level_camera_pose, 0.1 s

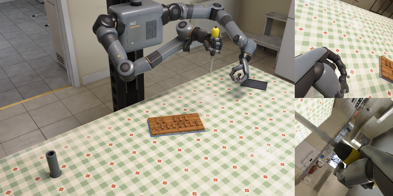R 306 567 1261, 17 4 -98, 98 3 17, 0, tips 38 58 105, 24 36 71, 6 36 70, -12 32 64. L 443 830 1433, -79 57 -25, -54 -42 73, 0, tips 18 -41 106, 24 -52 108, 6 -44 68, -13 -41 61. Base. Camera 950, -1 55 84, 100 2 0
R576642565517504402598503517000t500500500i500500500m500500500r500500500 L611708608421557475446458573000t500500500i500500500m500500500r500500500 B500500500

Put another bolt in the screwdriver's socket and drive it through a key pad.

R576642565517505402598503517000t499504498i500507485m501510487r500511490 L603708602410532472459451577000t501498499i500503498
